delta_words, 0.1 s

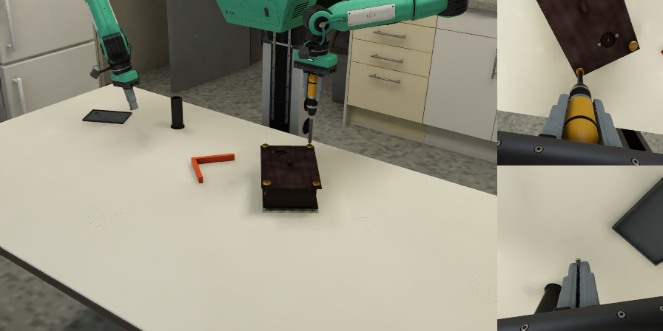R -381 785 1987, 24 97 -7, -61 21 77, 2. L 185 620 1661, -1 100 -1, -80 0 60, 30. Base. Camera 860, 0 45 89, 100 -1 0

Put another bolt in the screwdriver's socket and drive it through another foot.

R right 27 up 8 near 32 tipnear 7 ccw 13 tipright 7 close 2 L down 6 tipaway 0 close 10 B500500500
